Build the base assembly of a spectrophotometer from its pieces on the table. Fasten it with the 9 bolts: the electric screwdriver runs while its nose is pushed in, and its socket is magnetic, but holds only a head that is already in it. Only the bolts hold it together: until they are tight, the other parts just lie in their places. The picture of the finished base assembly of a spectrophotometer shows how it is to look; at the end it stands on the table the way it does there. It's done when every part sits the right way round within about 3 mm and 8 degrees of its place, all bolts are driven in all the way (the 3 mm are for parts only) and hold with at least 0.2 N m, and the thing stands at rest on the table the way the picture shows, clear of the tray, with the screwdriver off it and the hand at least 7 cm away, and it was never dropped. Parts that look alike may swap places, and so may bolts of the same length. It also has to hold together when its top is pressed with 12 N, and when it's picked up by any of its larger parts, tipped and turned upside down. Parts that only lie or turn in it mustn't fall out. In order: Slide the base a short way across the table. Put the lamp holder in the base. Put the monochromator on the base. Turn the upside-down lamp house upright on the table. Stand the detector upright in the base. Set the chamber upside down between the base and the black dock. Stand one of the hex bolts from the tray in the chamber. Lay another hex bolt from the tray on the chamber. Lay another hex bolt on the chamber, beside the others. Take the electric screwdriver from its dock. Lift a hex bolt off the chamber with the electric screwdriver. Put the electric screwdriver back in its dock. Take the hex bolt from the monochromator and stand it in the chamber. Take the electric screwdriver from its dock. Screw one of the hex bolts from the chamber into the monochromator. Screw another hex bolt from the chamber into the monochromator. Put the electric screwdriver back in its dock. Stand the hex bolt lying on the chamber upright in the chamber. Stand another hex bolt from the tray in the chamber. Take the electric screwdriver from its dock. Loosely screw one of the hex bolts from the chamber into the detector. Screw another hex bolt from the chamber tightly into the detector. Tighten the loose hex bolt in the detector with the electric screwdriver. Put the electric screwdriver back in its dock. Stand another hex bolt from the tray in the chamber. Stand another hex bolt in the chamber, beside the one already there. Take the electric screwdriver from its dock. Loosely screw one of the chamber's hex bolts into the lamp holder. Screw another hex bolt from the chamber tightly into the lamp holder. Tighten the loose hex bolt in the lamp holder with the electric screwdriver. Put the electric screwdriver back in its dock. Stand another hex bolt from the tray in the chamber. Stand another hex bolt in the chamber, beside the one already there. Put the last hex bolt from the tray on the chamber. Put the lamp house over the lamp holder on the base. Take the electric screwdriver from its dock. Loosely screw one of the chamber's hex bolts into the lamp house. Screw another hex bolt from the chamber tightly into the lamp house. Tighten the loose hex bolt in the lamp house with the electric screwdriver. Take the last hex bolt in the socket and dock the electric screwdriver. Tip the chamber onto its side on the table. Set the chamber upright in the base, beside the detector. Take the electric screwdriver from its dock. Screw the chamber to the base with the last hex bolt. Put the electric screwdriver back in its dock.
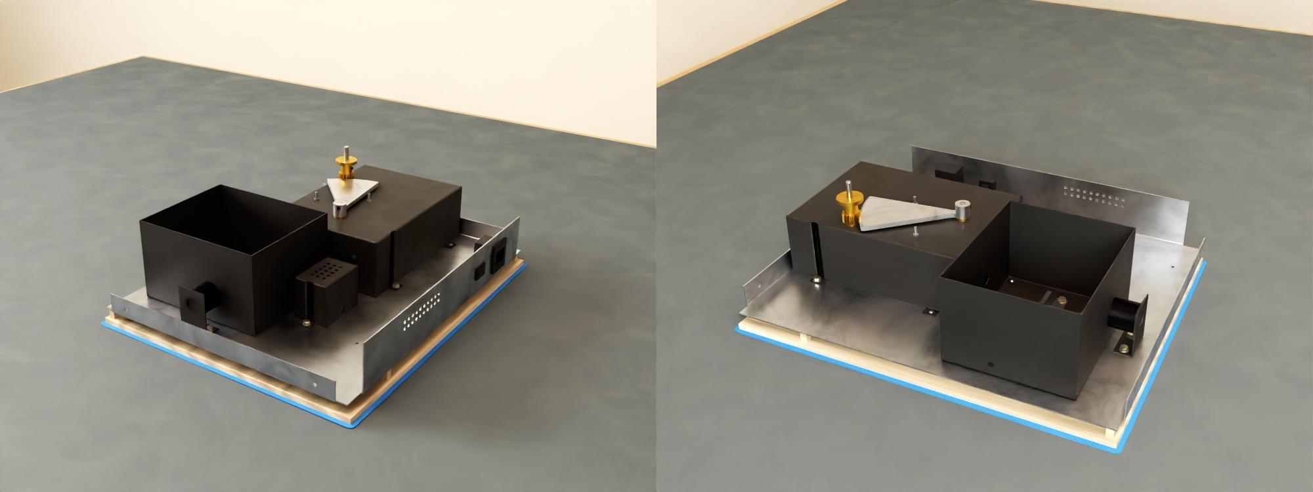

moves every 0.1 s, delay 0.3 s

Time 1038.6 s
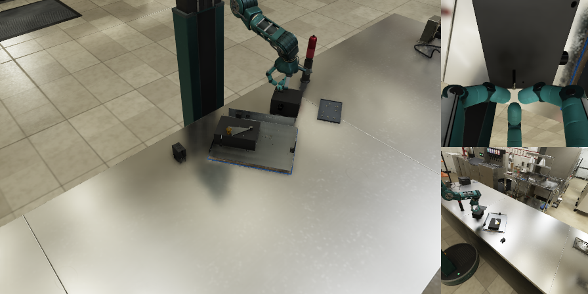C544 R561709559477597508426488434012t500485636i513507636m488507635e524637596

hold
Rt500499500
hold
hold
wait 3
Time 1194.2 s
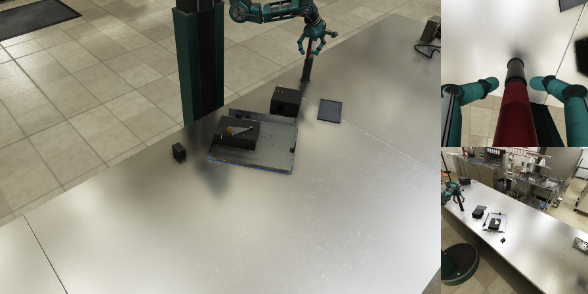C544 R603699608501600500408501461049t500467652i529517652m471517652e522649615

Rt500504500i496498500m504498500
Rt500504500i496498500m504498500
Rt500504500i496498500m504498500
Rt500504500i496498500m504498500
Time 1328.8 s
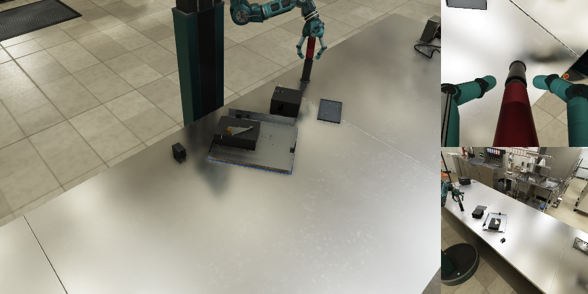C544 R603699608505600492428509568060t500462652i533519652m467519652e523654619

R500500500
hold
hold
hold
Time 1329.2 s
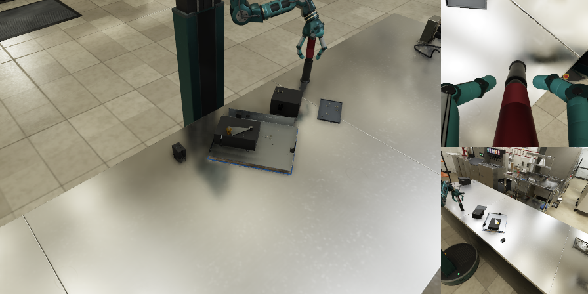C544 R603699608505600492428509568060t500462652i533519652m467519652e523654619

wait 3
Rt500504500i496498500m504498500
hold
Rt500504500i496498500
Rt500504500i496498500m504498500
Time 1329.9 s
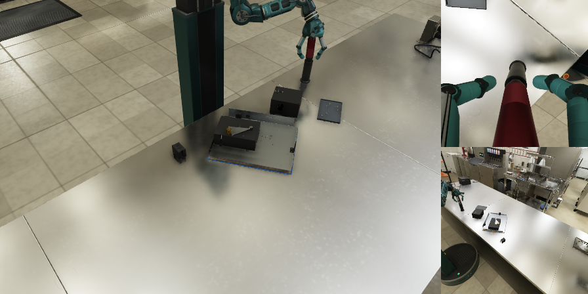C544 R603699608505600492428509568059t500462652i533519652m467519652e523654619

Rt500504500i496498500
Rt500504500i496498500m504498500
Rt500504500i496498500m503498500
Rt500504500i496498500m504498500
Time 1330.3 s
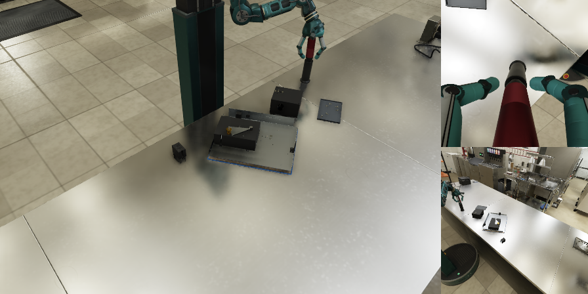C544 R603699608505600492428509568047t500468652i528516652m472516652e523654619

Rt500504500i496498500m503498500
Rt500504500i496498500m503498500
Rt500504500i496498500m503498500
Rt500504500i501500500m503498500
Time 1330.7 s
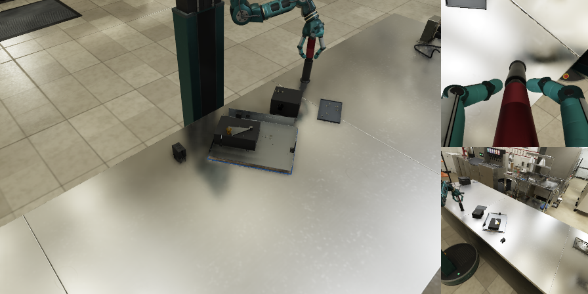C544 R603699608505600492428509568038t500473652i523514652m476514652e523654619

Rt500504501i501500500m504498501
Rt500502499i495497498m504498498
Rt500512494i481489491m517490491
Rt500522488i470483482m528484482
Rt500526486i467481478m532482478
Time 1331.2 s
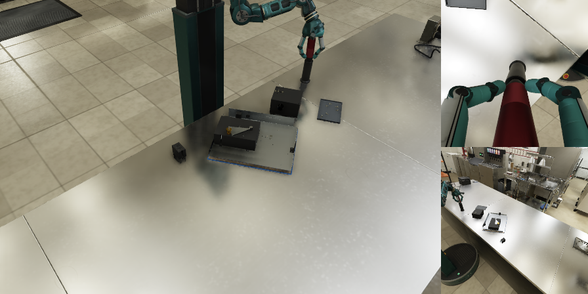C544 R603699608505600492428509568032t500477652i522513652m479512652e523654619

Rt500525486
hold
hold
Rt500524487
hold
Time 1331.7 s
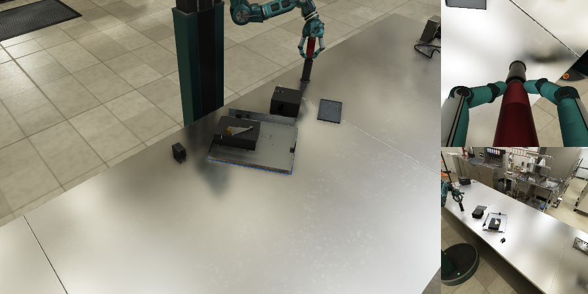C544 R603699608505600492428509568028t500479651i521512652m480512651e523654619

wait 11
Rm531481478
Rm531481478
Rm531481478
Rm531481478
Rm531481478
Rm531481478
Rm531481478
Rm531481478
Rm531481478
Rm531481478
Rm531481478
Rm531481478
Rm531481478
Rm531481478
Rm531481478
Rm531481478
Rm531481478
Rm531481478
Rm531481478
Rm531481478
Rm531481478
Ri468482478m530481478
Ri468482478m530481478
Ri468482478m530481478
Rm530481478
Rm530481478
R500498500m530481478
R499494500m530481478
R499486501i468482478m530481478
R498477502m530481478
R499466502m530480478
R500457501502500501500i467482478m530480478
R501451500504500502500i467482478m530480478
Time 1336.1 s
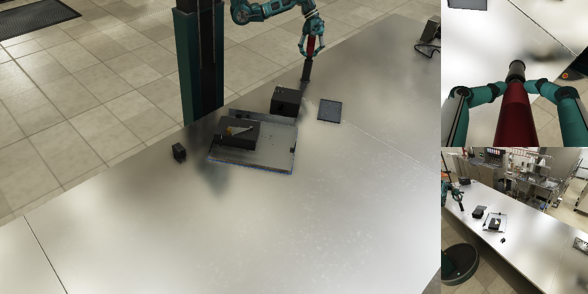C544 R603694608505600492428509568028t500479651i521512652m480512651e523654619

R502448498505500504500i467482478m530480478
R499454492505502504500i468482478m530480478
R491467482503507502500i468482478m530480478
R482483473501512501500i468482478m530480478
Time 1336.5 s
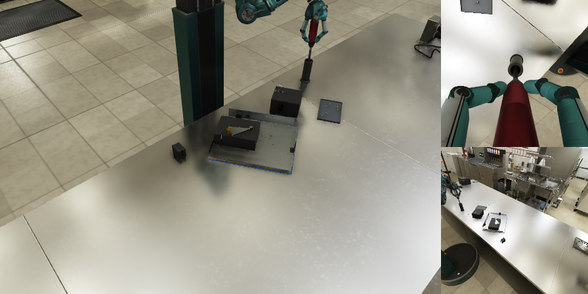C544 R603674608502600497428504569028t500479651i520512652m480512651e533652619

R475497465500516501500i468482478m530480478
R472505460500518500500i467482478m530480478
R471508460500519500500i467482478m530480478
R472508461500519500500i467482478m530480478
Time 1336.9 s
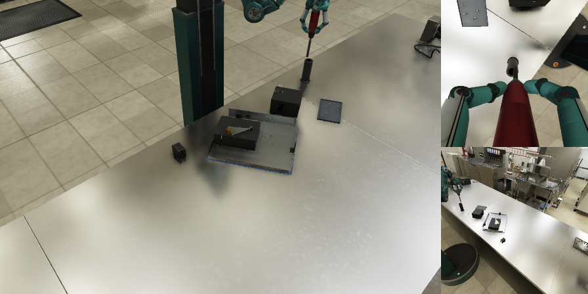C544 R596666598500600500439500580028t500479651i520512652m480512651e535651616

R473508461500519501500i467482478m530480478
R474508461499518501500i467483478m530480478
R473508461499518500500i467483478m530480478
R473508462499518500500i467483478m530480478
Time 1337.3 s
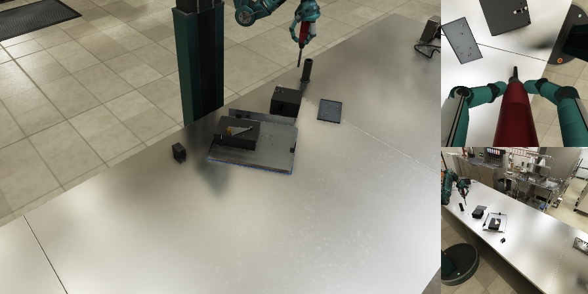C544 R583670581500600501464499593028t500479651i520512652m480512651e527653612

R475507464499518500500i467483478m530480478
R479506469499515501500i467483478m530480478
R483504476500511501500i467483478m530480478
R490502485499507500500i467483478m530480478
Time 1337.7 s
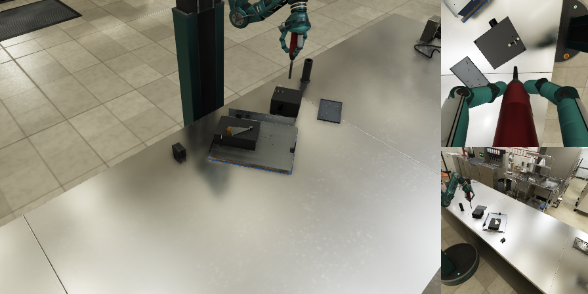C544 R572673565501600500490500600028t500479651i520512652m480512651e523654609

R496500494499504500500t499523487i467483478m530480478
R499499499t499523487i467483478m530480478
Rt499523487i467483478m530480478
Rt499523487i467483478m530480478
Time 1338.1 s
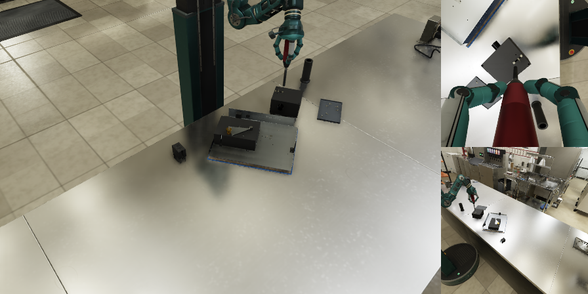C544 R566675558500600500503500600028t500479651i520512652m480512651e522654608

Rt499523487i467483478m530480478
Rt499523487i467483478m530480478
Rt499523487i467483478m530480478
Rt499523487i467483478m530480478
Rt499523487i467483478m530480478
Rt499523487i467483478m530480478
Rt499523487i467483478m530479478
Rt499523487i467483478m530479478
Rt499523487i467483478m530479478
Rt499523487i468483478m530479478
Rt499523487i468483478m530479478
Rt499523487i468483479m530479478
Rt499523487i468483479m530479478
Rt499523487i468483479m530479478
Rt499523487i468483479m530479478
Rt499523487i468483479m530479478
Rt499523487i468483479m530479478
Rt499523487i468483479m530479478
Rt499523487i468483479m530479478
Rt499523487i468483479m530479478
R500500500t499523487i468483479m530479478
R500505500499500501500t499523487i468483479m530479478
R500512500t499523487i468483479m530479478
R500513500498500501500t499523487i468483479m530479478
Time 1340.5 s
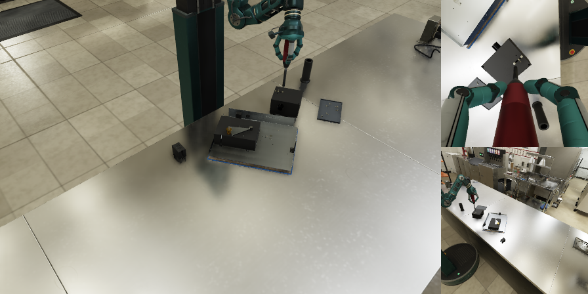C544 R567675557500600500503500600028t500479651i520512652m480512651e522653608

R500510500498500501500t499523487i468483479m530479478
R500505500t499523487i468483479m530479478
Rt499523487i468483479m530479478
Rt499523487i468483479m530479477
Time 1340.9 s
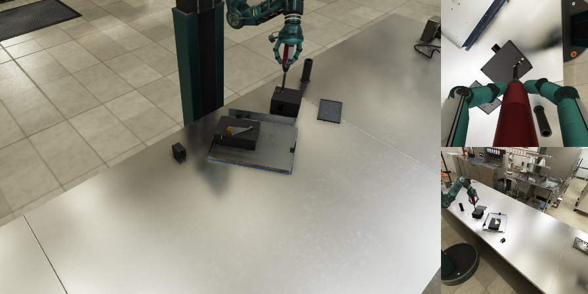C544 R567680557498600497503503600028t500479651i520512652m480512651e520654610

Rt499523487i468483479m530479477
Rt499523487i468483479m530479477
Rt499523487i468483479m530479477
Rt499523487i468483479m530479477
Rt499523487i468483479m530479477
Rt499523487i468483479m530479477
R500500500t499523487i468483479m530479477
R500501500t499523487i468483479m530479477
R500502501t499523487i468483479m530479477
Rt499523487i468484479m530479477
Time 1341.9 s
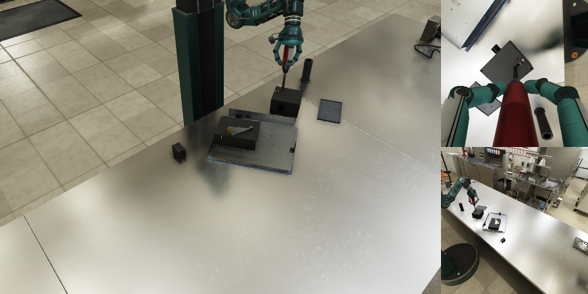C544 R567681557498600497503503600028t500479651i520512652m480512651e520654610

Rt499523487i468484479m530479477
R500499499t499523487i468484479m530479477
Rt499523487i468484479m530479477
Rt499523487i468484479m530479477
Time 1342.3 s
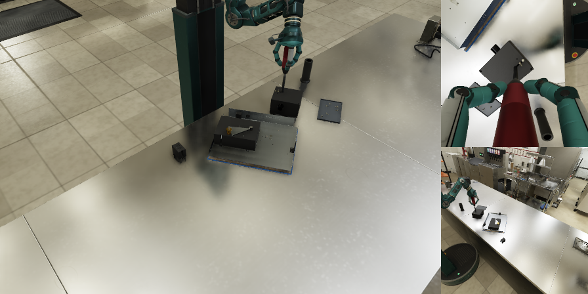C544 R567682557498600497503503600028t500479651i520512652m480512651e519654610

Rt499523487i468484479m530478477
Rt499523487i468484479m530478477
Rt499523487i468484479m530478477
Rt499523487i468484479m530478477
R500500500t499523487i468484479m530478477
Rt499523487i468484479m530478477
Rt499523487i468484479m530478477
Rt499523487i468484479m530478477
Rt499523487i468484479m530478477
Rt499523487i468484480m530478477
Rt499523487i468484480m530478477
R500498500t499523487i468484480m530478477
R500497500t499523487i468484480m531478477
Rt499523487i468484480m531478477
R500498501t499523487i468484480m531478477
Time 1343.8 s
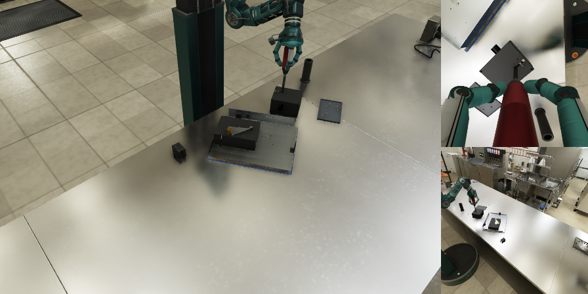C544 R567682557498600497503503600028t500479651i521512652m480512651e520654610

Rt499523487i468484480m531478477
Rt499523487i468484479m531478476
Rt499523487i468484479m531478476
Rt499523487i468484480m531478477
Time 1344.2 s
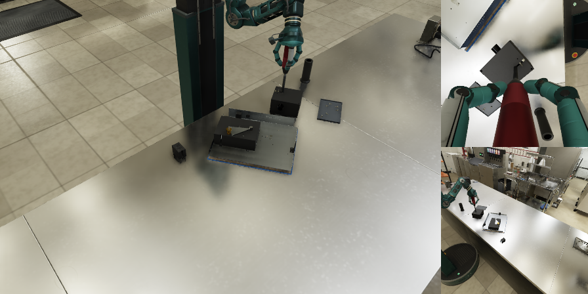C544 R567682557498600497503503600028t500479651i521512652m480512651e520654610

Rt499523487i468484480m531478477
Rt499523487i468484480m531478477
Rt499523487i468484479m531478476
R500499500t499523487i468484479m531478476
R500500500t499523487i468484479m531478476
R501501500t499523487i468484480m531478476
R501501500t499523487i469484480m531478476
R500501500t499523487i469484480m531478476
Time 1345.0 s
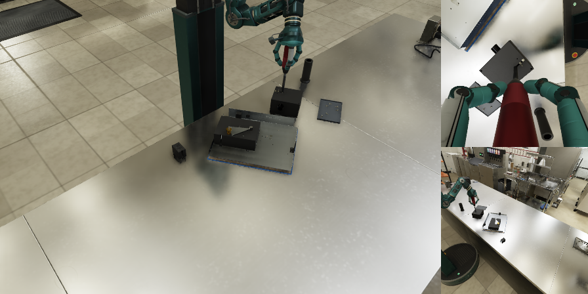C544 R567682557498600497503503600028t500479651i521512652m480512651e520654610

Rt499523487i469484480m531478476
Rt499523487i468484480m531478476
Rt499523487i469484480m531478476
Rt499523487i469484480m531478476
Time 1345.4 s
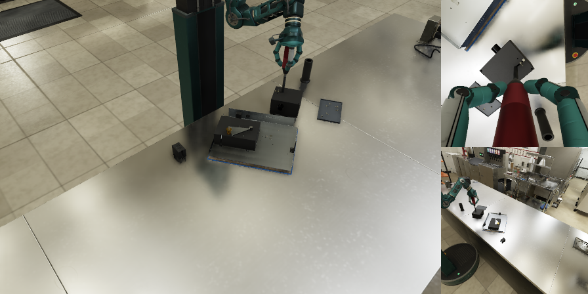C544 R567682557498600497503503600028t500479651i521512652m480512651e520654610

Rt499523487i469484480m531478476
Rt499523487i469484480m531478476
Rt499523487i469484480m531478476
Rt499523487i469484480m531478476
R501501499t499523487i469484480m531478476
R502501498t499523487i469484480m531478476
R503500498t499523487i469484480m531478476
R504500498t499523487i469484480m531478476
Rt499523487i469484480m531478476
Rt499523487i468484480m531478476
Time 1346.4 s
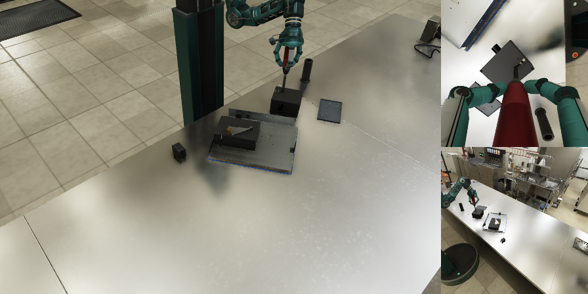C544 R567682557498600498503502600028t500479651i521512652m480511651e520654610

Rt499523487i468484480m531478476
Rt499523487i469484480m531478476
Rt499523487i469484480m531478476
Rt499523487i469484480m531478476
Rt499523487i469484480m531478476
Rt499523487i469484480m531478476
Rt499523487i469484480m531478476
Rt499523487i469484480m531478476
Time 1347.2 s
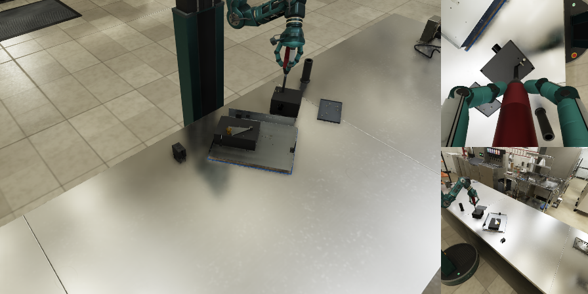C544 R568682557497600498503502600028t500479651i521512652m480511651e521654609

Rt499523487i469484480m531478476
Rt499523487i469484480m531478476
Rt499523487i469484480m531478476
Rt499523487i469484480m531478476
Rt499523487i469484480m531478476
Rt499523487i469484480m531478476
Rt499523487i469484480m531478476
Rt499523487i469484480m531478476
Rt499523487i469484480m531477476
R501502499t499523487i469484480m531477476
R501504500t499523487i469484480m531477476
R500504500t499523487i469484480m531477476
Rt499523487i469484480m531477476
Rt499523487i469485480m531477476
Rt499523487i469485480m531477476
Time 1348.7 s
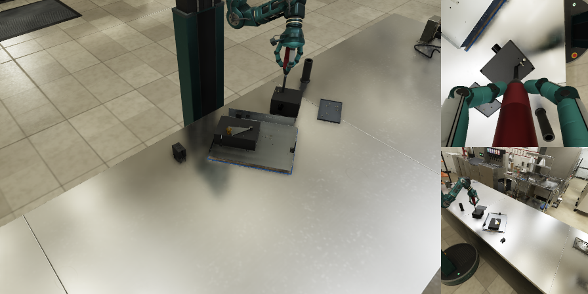C544 R568683557497600498503502600028t500479651i521512652m480511651e521654609

Rt499523487i469485480m531477476
Rt499523488i469485481m531477476
Rt499523488i469485481m531477476
Rt499523488i469485481m531477476
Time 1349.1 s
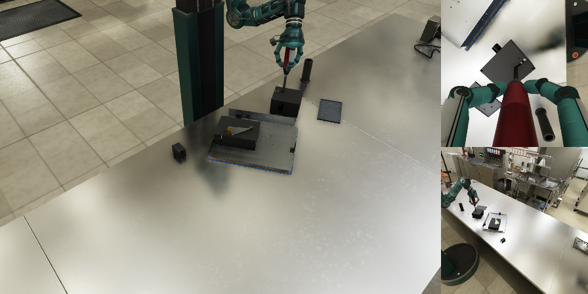C544 R568683557498600497502503600028t500479651i521512652m480511651e520654610

R499502500t499523488i469485481m531477476
R497501500t499523488i469485481m531477476
R496500501t499523488i469485481m531477476
R496500502t499523487i469485480m531477476
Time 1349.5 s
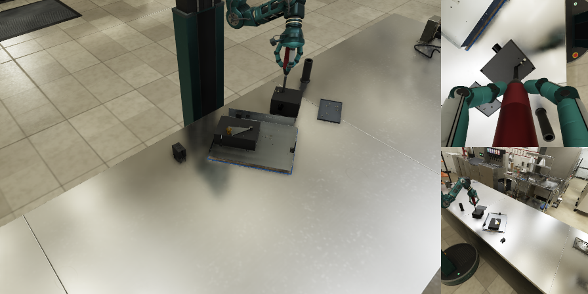C544 R568683557498600497502503600028t500479651i521512652m480511651e520654610

R497498501t499523487i469485480m531477476
R498495501t499523488i469485481m530478477
R500492500t499523488i469485481m531477476
R502489500t499523487i469485480m531477475
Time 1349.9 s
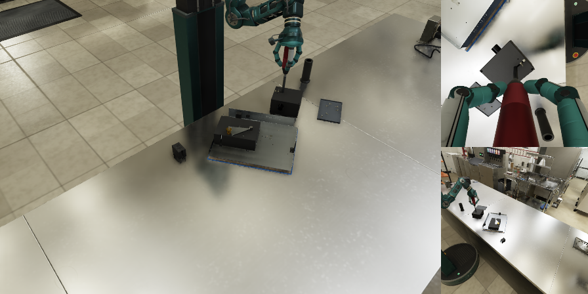C544 R566682557498600497503503600028t500479651i521512652m480511651e519654610

R503488496t499523487i469485480m531477475
R504486490t499523488i469485481m531477476
R504488489t499523488i469485481m531477476
R502493494t499523488i469485481m531477476
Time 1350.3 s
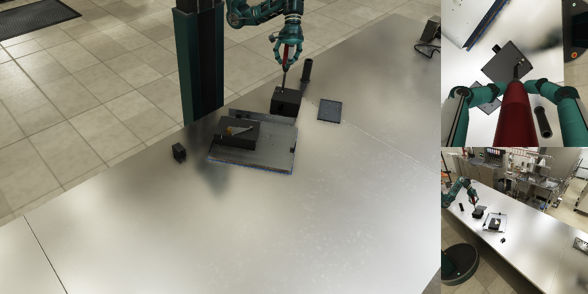C544 R567678557498600497503503600028t500479651i521512652m480511651e521654609

Rt499523487i469485480m531477475
Rt499523487i469485480m531477475
Rt499523488i469485481m531477476
Rt499523488i469485481m531477476
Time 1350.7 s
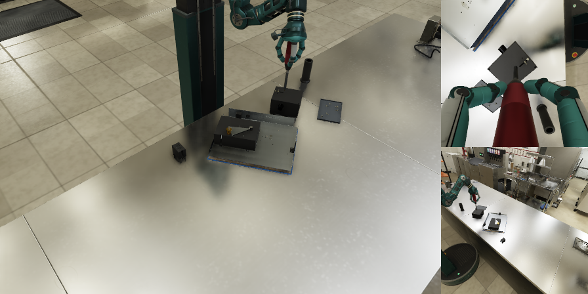C544 R568675554498600497503503600028t500479651i521512652m480511651e524653606

Rt499523488i469485481m531477476
Rt499523487i469485480m531477475
Rt499523487i469485480m531477475
Rt499523488i469485481m531477476
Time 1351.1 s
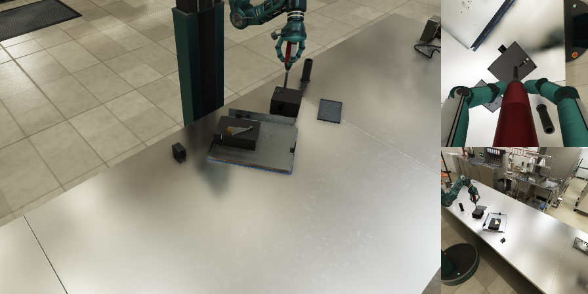C544 R568675554498600497503503600028t500479651i521512652m480511651e524653606

Rt499523488i469485481m531477476
Rt499523488i469485481m531477476
Rt499523488i469485481m531477476
Rt499523488i469485481m531477476
Rt499523488i469485481m531477476
Rt499523488i469485481m531477476
Rt499523488i469485481m531477476
Rt499523488i469485481m531477476
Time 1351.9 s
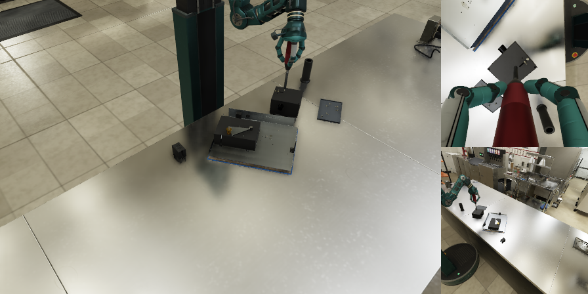C544 R568675554498600497503503600028t500479651i521512652m480511651e524653606

Rt499523488i469485481m531477476
Rt499523488i469485481m531477476
Rt499523487i469485481m531477476
Rt499523487i469485481m531477476
Rt499523488i469485481m531477476
Rt499523488i469485481m531477476
Rt499523488i469485481m531477476
Rt499523487i469485481m531477476
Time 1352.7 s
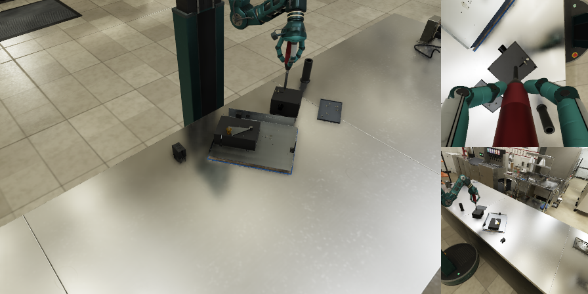C544 R568675554498600497503503600028t500479651i521512652m480511651e524653606

Rt499523487i469485481m531477476
Rt499523487i469485481m531477476
Rt499523487i469485481m531477476
Rt499523487i469485481m531477476
Rt499523487i469485481m531477476
Rt499523487i469485481m531477476
Rt499523487i469485481m531477476
Rt499523487i469485481m531477476
Rt499523487i469485481m531477476
Rt499523487i469485481m531477476
Rt499523487i469485481m531477476
Rt499523487i469485481m531477476
Rt499523487i469485481m531477476
Rt499523487i469485481m531477476
Rt499523487i470485481m531477475
Rt499523487i470485481m531477475
Rt499523487i470485481m531477476
Rt499523487i470485481m531477476
Rt499523487i470485481m531477475
Rt499523487i470485481m531477475
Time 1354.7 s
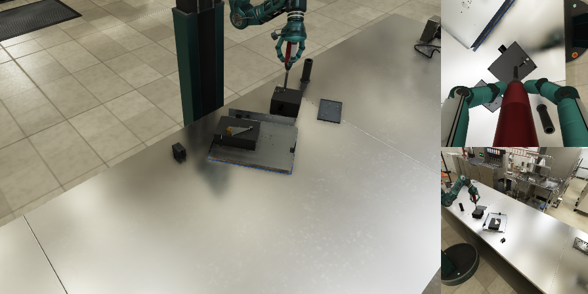C544 R568675554498600497503503600028t500479651i521512652m480511651e524653606

Rt499523487i470485481m531477475
Rt499523487i470486481m530477476
Rt499523487i470486481m530477476
Rt499523487i470486481m531477475
Rt499523487i470486481m531476475
Rt499523487i470486481m531476475
Rt499523487i470486481m530477476
Rt499523487i470486481m530477476
Rt499523487i470486481m531476475
Rt499523487i470486481m531476475
Rt499523487i470486481m531476475
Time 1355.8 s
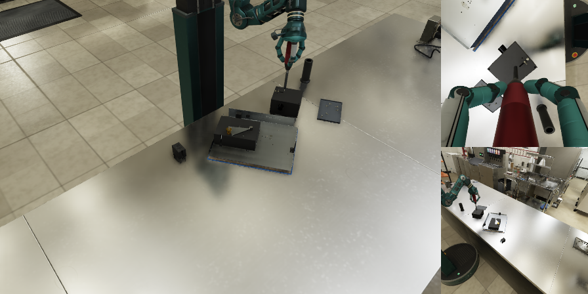C544 R568675554498600497503503600028t500479651i521512652m480511651e524653606

Rt499523487i470486481m530477476
Rt499523487i470486481m530477476
Rt499523487i470486481m531476475
Rt499523487i470486481m531476475
Rt499523487i470486481m531476475
Rt499523487i470486481m530477476
Rt499523487i470486481m530477476
Rt499523487i470486481m531476475
Rt499523487i470486481m531476475
Rt499523487i470486481m531476475
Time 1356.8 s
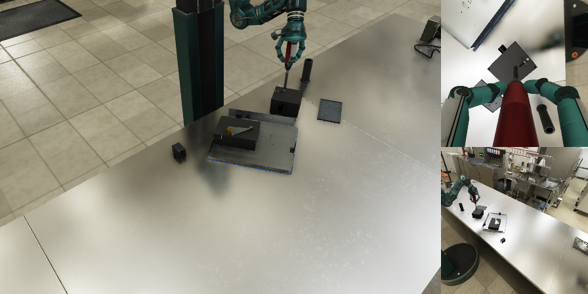C544 R568675554498600497503503600028t500479651i521512652m480511651e524653606

Rt499523488i470486482m530476476
Rt499523488i470486482m530476476
Rt499523487i470486481m530476475
Rt499523487i470486481m531476475
Rt499523487i470486481m531476475
Rt499523488i470486482m530476476
R499499499t499523488i470486482m530476476
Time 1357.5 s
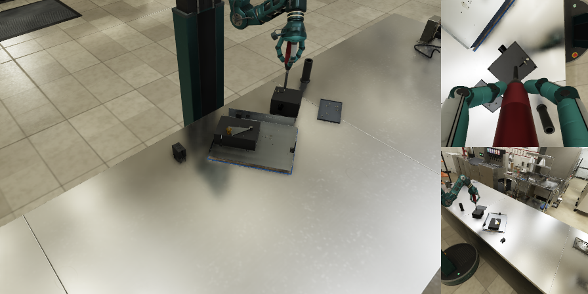C544 R568675554498600497503503600028t500479651i521512652m480511651e524653606

R494498493500503500500t499523488i470486482m530476476
R487497485500507500500t499523487i470486481m531476475
R478495476500512500500t499523487i470486481m531476475
R472493469499515500500t499523487i470486481m530476475
R469493464499517500500t499523488i470486482m530476476
R467493462499518500500t499523488i470486482m530476476
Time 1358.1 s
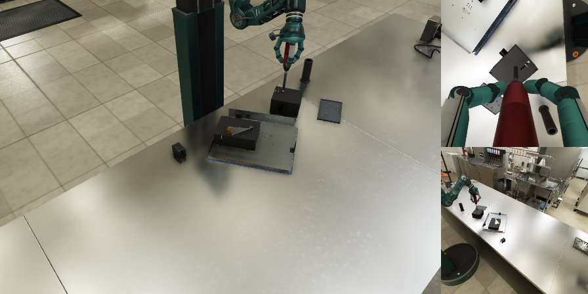C544 R564675549498600498510503599028t500479651i521512652m480511651e524653604

R467493463499518500500t499523487i470486481m531476475
R467493463499518500500t499523487i470486481m531476475
R467494463499518500500t499523488i470486482m530476476
R468496464499517501500t499523488i470486482m530476476
